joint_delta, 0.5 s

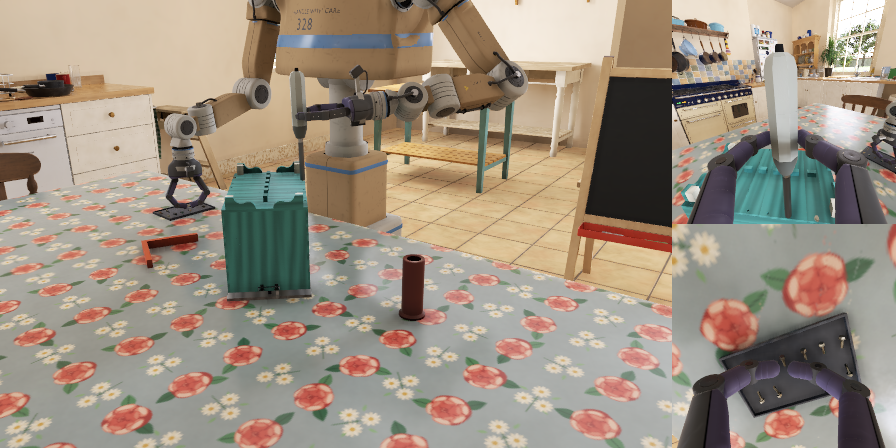R joints 12 -1 0 70 4 -82 23, 373 -282 11, 0 0 -100, 89 -46 0, 7, tips 0 -12 130, 0 11 130. L joints -16 38 -5 118 -20 4 124, 419 216 325, 78 -63 -7, -63 -78 0, 23, tips 0 20 145, 0 -19 146. Torso joints 636. Base. Camera 1268 1015 494, -72 -61 -33, -64 77 -1

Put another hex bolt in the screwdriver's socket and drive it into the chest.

R500500500500500499500501t500500500i500500500 L501499496495498498497485t500474489i500539478
